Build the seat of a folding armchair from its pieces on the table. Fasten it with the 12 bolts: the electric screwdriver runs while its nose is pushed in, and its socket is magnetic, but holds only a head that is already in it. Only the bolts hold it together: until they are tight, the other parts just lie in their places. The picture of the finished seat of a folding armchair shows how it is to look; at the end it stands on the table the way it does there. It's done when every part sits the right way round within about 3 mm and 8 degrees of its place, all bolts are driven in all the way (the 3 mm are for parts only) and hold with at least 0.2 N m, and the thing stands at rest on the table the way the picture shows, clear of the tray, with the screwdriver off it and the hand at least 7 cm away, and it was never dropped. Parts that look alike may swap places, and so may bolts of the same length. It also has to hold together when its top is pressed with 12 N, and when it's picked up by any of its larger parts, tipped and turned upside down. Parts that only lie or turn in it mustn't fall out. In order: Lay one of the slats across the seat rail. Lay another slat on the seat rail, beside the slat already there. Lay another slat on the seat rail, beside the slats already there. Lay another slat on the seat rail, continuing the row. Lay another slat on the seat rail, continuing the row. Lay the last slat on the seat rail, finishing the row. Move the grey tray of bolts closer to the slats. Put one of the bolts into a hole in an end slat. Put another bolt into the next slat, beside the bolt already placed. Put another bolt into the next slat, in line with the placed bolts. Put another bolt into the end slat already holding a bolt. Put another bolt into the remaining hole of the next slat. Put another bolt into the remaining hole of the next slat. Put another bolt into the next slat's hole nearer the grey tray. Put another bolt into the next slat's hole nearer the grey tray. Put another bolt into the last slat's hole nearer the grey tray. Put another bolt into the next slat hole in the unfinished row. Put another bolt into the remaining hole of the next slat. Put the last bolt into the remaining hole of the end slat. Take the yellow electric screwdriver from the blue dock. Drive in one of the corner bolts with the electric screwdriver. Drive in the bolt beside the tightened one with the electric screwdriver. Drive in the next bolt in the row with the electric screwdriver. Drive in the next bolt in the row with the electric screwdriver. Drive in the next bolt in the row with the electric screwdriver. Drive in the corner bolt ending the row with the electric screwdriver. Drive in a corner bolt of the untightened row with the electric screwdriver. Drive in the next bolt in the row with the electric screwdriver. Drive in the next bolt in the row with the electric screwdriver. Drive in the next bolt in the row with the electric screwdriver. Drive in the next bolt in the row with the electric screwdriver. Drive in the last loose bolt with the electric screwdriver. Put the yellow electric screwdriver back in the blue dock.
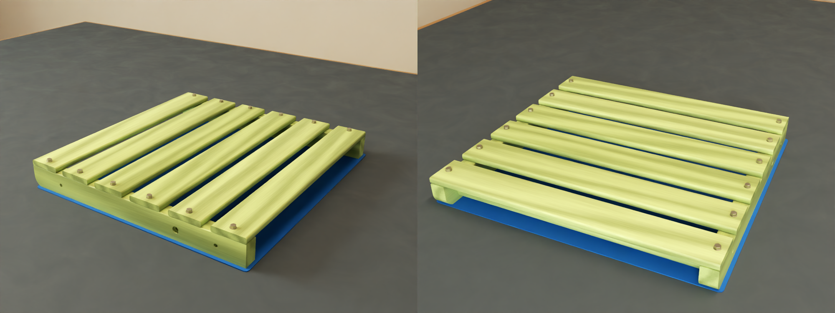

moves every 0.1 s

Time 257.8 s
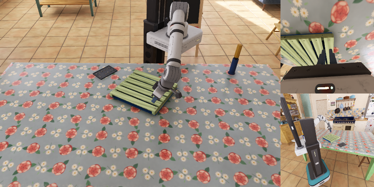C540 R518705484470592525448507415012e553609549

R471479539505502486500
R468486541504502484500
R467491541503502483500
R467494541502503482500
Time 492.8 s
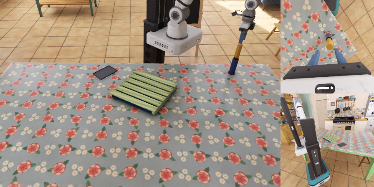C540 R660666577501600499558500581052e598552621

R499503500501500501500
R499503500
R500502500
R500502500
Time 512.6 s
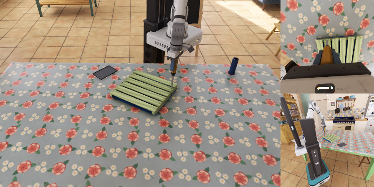C540 R549682523499600500447500415029e560560590

hold
hold
R500504500
R500504500
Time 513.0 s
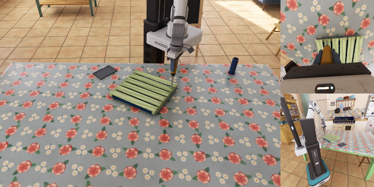C540 R549683523499600500447500415029e560560589

R500504500
R500504500
hold
R500505500
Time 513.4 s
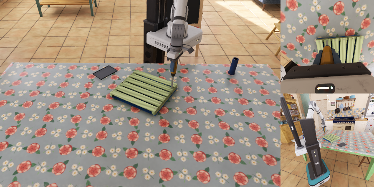C540 R549683523499600500447500415029e560560589

hold
hold
R500504500
hold
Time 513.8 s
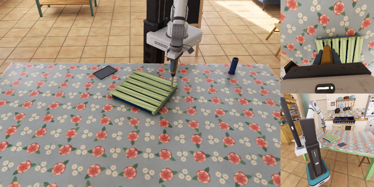C540 R549683523499600500447500415029e560560589

R500505500
hold
hold
hold
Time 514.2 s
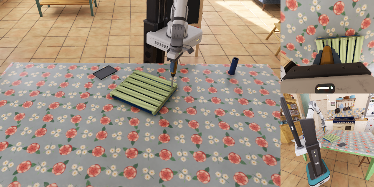C540 R549684523499600500447500415029e560560589

hold
R500505500
hold
hold
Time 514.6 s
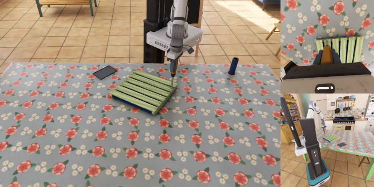C540 R549684523499600500447500415029e560560589

R500505500
hold
hold
R500505500
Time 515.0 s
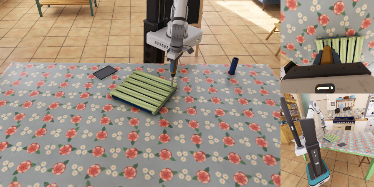C540 R549684523499600500447500415029e560560589

hold
hold
R500505500
hold
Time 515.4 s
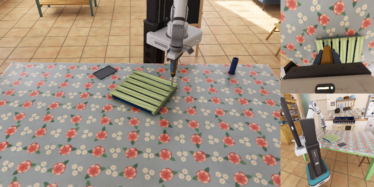C540 R549684523499600500447500415029e560561588

hold
R500505500
hold
R500505500
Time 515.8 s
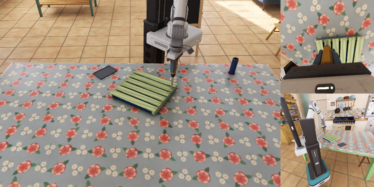C540 R549684523499600500447500415029e560561588

hold
R500505500
hold
R500505500
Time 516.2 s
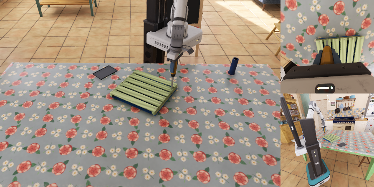C540 R549684523499600500447500415029e560561588

hold
R500505500
hold
R500505500
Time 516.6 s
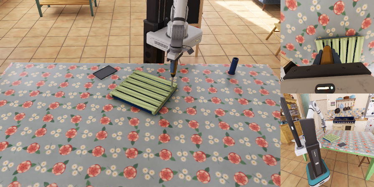C540 R549685523499600500447500415029e560561588

hold
R500505500
hold
hold
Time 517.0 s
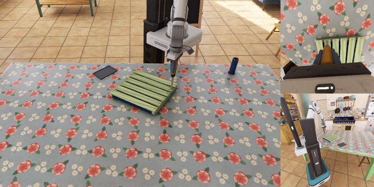C540 R549685523500600500448500415028e560561588

hold
hold
hold
hold
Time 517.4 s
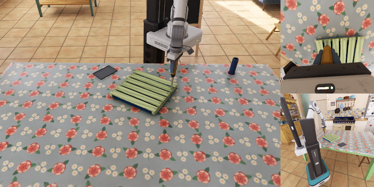C540 R549685523500600500447500415028e560561588

hold
hold
hold
hold
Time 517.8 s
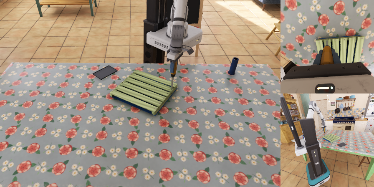C540 R549685523500600500447500415028e560561588

hold
hold
hold
hold
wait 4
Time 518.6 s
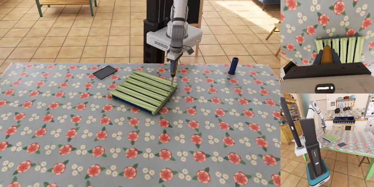C540 R549685523500600500447500415028e560561588

hold
hold
hold
hold
hold
